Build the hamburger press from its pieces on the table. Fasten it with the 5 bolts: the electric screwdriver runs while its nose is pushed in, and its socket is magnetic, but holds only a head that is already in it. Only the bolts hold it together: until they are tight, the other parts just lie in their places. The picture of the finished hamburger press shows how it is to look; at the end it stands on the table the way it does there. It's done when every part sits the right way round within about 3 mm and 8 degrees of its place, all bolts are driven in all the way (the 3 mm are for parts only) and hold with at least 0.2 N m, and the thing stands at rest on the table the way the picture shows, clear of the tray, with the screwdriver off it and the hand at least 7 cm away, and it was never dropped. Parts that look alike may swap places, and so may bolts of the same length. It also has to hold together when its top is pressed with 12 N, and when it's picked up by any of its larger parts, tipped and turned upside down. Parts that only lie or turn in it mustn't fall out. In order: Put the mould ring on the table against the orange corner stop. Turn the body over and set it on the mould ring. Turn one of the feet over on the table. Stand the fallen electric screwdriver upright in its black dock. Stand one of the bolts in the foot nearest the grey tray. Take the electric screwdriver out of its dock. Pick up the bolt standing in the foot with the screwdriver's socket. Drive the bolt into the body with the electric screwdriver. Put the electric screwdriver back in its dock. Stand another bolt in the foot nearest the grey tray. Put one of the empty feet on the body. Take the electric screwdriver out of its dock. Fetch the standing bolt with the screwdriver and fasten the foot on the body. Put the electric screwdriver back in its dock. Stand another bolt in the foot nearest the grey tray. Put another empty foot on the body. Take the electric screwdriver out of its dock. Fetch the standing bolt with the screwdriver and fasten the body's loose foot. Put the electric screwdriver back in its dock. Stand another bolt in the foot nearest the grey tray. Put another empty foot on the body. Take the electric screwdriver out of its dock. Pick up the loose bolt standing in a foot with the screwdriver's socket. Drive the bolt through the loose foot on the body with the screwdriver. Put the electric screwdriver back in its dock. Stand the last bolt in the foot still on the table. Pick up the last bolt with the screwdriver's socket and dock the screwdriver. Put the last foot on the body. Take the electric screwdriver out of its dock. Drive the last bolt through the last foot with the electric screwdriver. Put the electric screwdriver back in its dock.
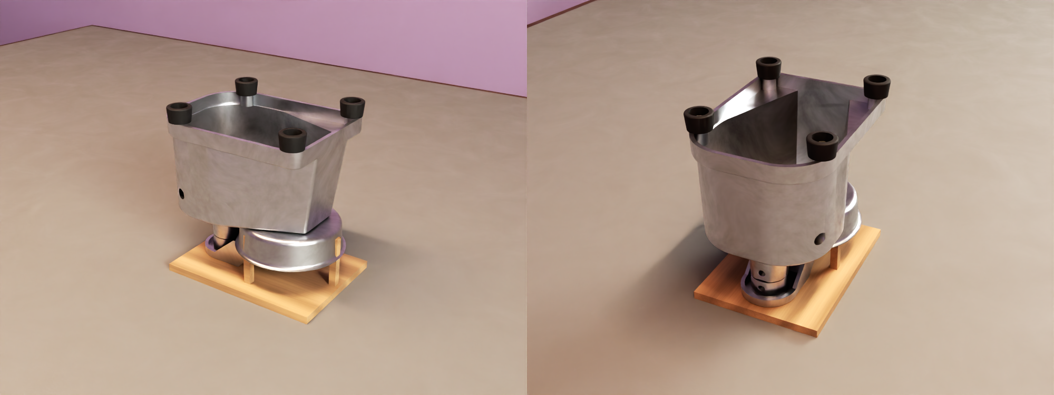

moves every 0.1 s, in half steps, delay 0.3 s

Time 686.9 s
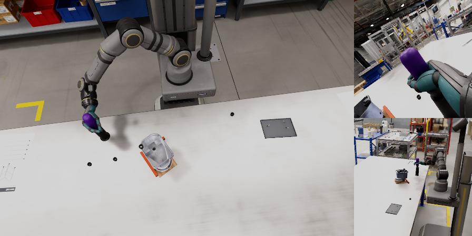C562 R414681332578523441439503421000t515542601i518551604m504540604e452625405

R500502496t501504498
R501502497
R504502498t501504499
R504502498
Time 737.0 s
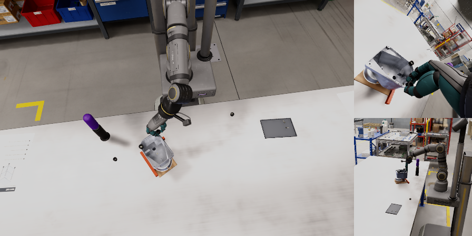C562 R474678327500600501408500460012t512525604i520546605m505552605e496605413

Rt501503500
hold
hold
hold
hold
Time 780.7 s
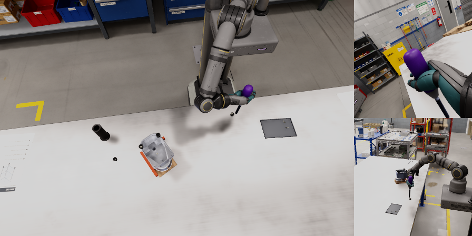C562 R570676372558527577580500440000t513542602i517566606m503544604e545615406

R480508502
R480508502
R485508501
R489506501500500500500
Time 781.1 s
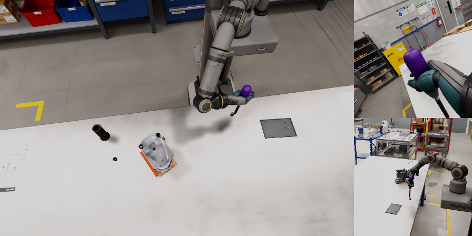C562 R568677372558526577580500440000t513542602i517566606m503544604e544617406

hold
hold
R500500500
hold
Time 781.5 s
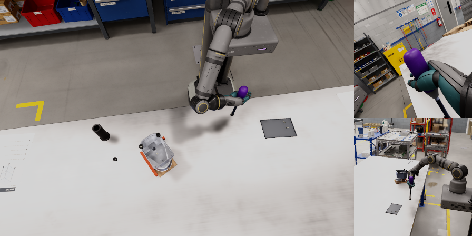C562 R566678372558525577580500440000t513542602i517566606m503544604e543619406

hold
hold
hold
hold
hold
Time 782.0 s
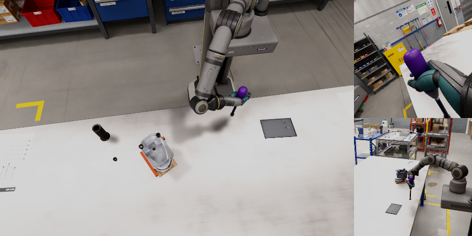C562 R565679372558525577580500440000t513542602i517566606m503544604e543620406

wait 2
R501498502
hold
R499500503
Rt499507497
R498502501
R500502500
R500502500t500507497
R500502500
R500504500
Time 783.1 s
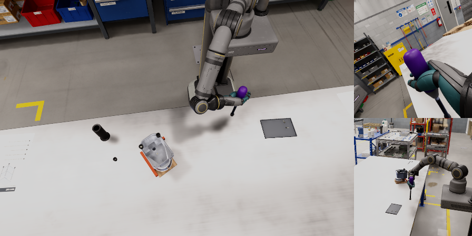C562 R565679373558525577580500440000t513542602i517566606m503544604e542620406

R501504502
R500498500
hold
hold
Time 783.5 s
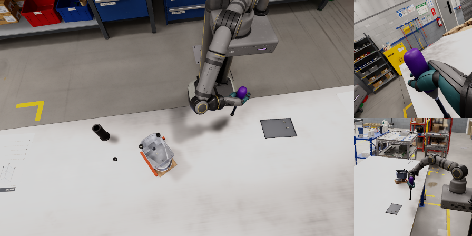C562 R565680373558525577580500440000t513542602i517566606m503544604e542620406

hold
hold
hold
hold
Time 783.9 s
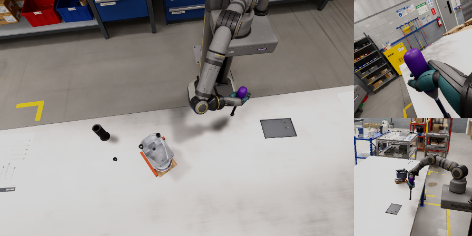C562 R566680373558525577580500440000t514542602i517566606m503544604e542620406

hold
hold
hold
hold
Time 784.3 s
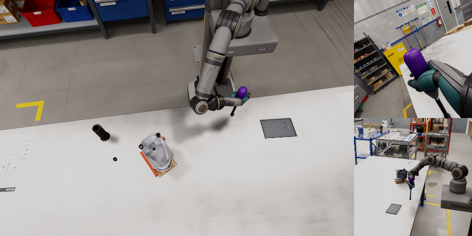C562 R566680373558525577580500440000t513542602i517566606m503544604e542620406

R500500500500504500500
R502500499500516500500
R504500498500530500500
R505498497498542501500
R507498496498546501500
R508498493498548501500
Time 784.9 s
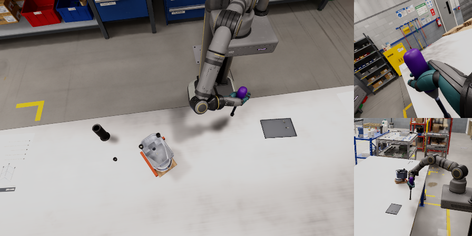C562 R566680372560525576579500438000t513542602i517566606m503544604e542620406

R508500493500548500500
R507500492500548500500
R507498492500548500500
R507498492498548501500
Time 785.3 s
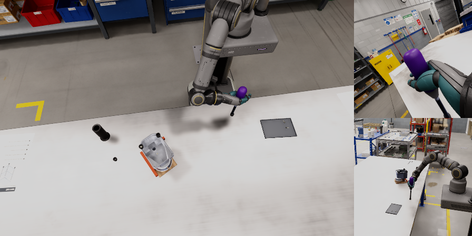C562 R567680371576525560562500422000t513542602i517566606m503544604e540612409

R507498492498548501500
R504500491500548500500
R504500491500546500500
R503500489500546500500
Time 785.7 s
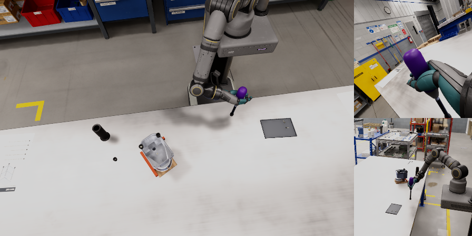C562 R569680369589525538540499408000t513542602i517566606m503544604e538606413

R504502491498546501500
R501502490499548503500
R501502490501548502500
R501500490500548500500
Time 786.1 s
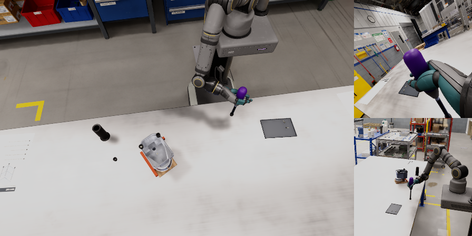C562 R570680367596524514515499401000t513542602i517566606m503544604e536601417

R501500490500548500500
R501500490500548500500
R500500491500542500500
R499500494500530500500
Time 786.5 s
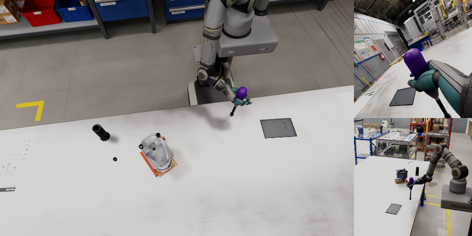C562 R570680365596525489489499401000t513543602i517566606m503544604e536598420

R500500496
hold
hold
hold
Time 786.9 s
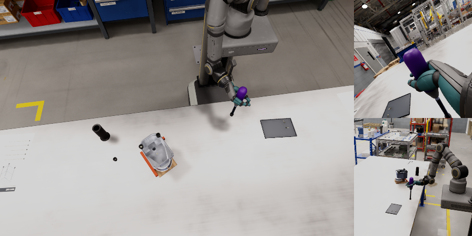C562 R570680363591525466466499406000t513543602i517566606m503544604e536596421

R500500500e459508529
hold
hold
R502498499
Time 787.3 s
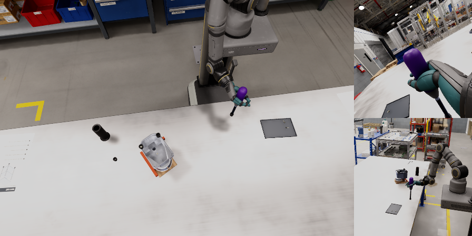C562 R570680362590525464463499407000t513543602i517566606m503544604e536596421

R509498500
R512498501
R512498501
hold
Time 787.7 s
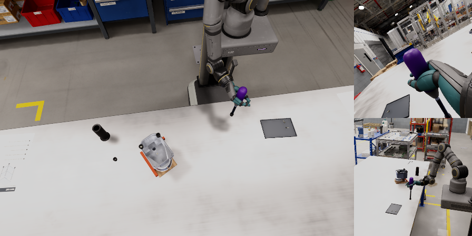C562 R570680362590525464463499407000t513543602i517566606m503544604e531597425

hold
R499498498
R493496499
R490496499
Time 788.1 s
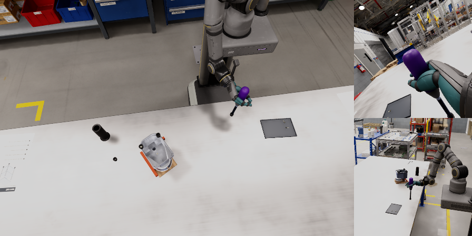C562 R572680362590525464463498407000t513543602i517566606m503544604e531597425

R493496499503500501500
R496498500
R500502500
hold
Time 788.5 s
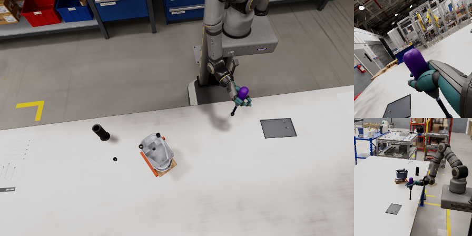C562 R571680362590524464463499407000t513543602i517566606m503544604e531597425

R500504500
R500500500
R500496500
R500490500
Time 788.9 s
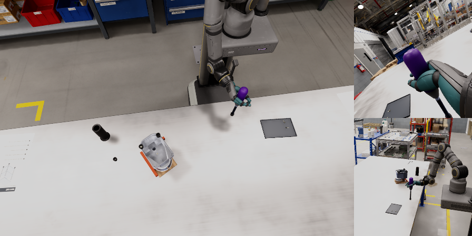C562 R571680362590525464463499407000t513543602i517566606m503544604e531597425

R501484497
R500480496
R501478493
R501478490
R501482486
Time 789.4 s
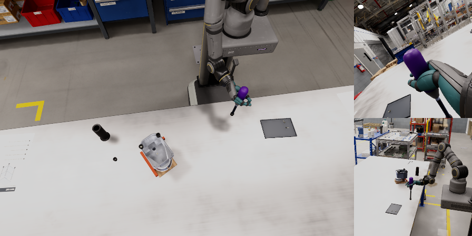C562 R571679362590525464463500407000t513543602i517566606m503544604e531596425

R502486483
R502492483
R500494487
hold
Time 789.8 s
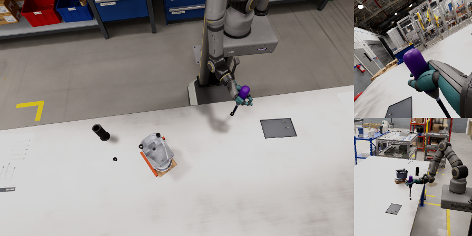C562 R571676361590525464463500407000t513543602i517566606m503544604e533593426

hold
R500498500
hold
hold
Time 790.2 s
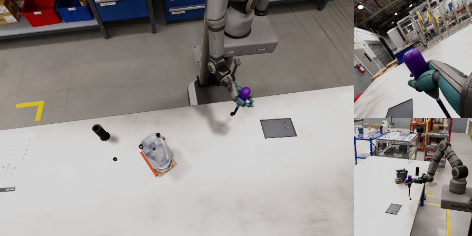C562 R571676359590525464463500407000t513543602i517566606m503544604e534593426

hold
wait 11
Rt501506498
hold
hold
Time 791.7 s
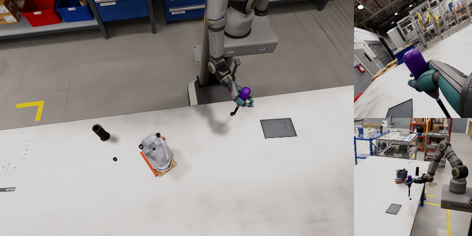C562 R571676359590525464463500407000t513543602i517566606m503544604e534593426

Rt500507497
hold
hold
hold
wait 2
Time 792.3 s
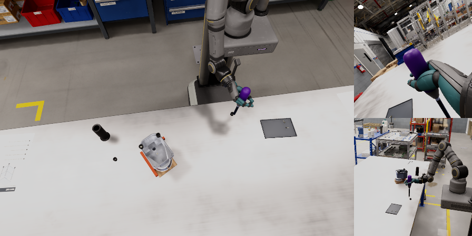C562 R571676359590525464463500407000t514542602i517566606m503544604e534593426

hold
hold
hold
hold
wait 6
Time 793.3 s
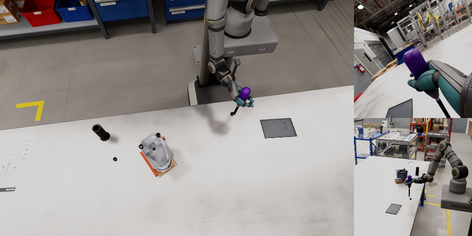C562 R571676359590525464463500407000t514543602i517566606m503544604e534593426

hold
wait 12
Rt499507497
hold
hold
